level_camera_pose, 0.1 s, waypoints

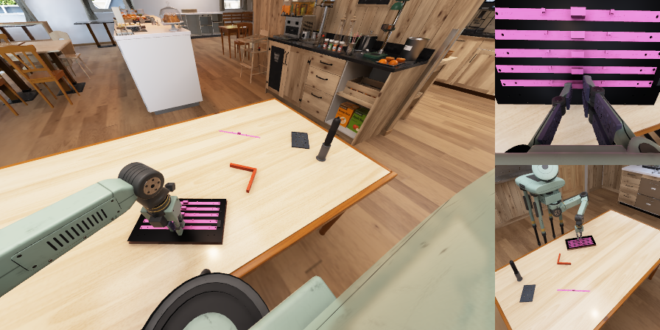R -239 538 243, 1 100 1, 100 -1 0, 17. Base. Head -30 45. Camera 579, 0 71 71, 100 0 0
R440634311501600501600499500017 B500500500 E500500

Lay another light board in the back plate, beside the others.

R440635311500600500600500500032 E502500
